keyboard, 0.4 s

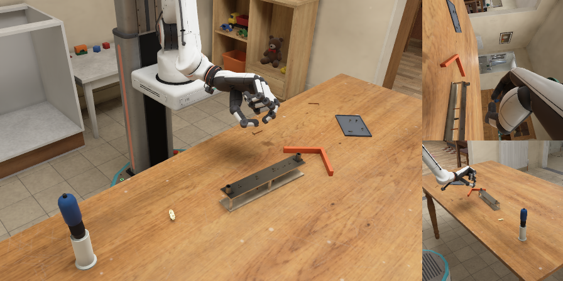R 154 552 929, 30 59 -75, 93 -37 9, 0, tips 24 51 154, 26 82 156, 9 61 104, -14 57 92, -30 56 83. Base. Camera 717, 1 55 84, 100 -1 0

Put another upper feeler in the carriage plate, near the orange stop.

> d60 f2 w65 i7 q13 l2 middle 0 1 2
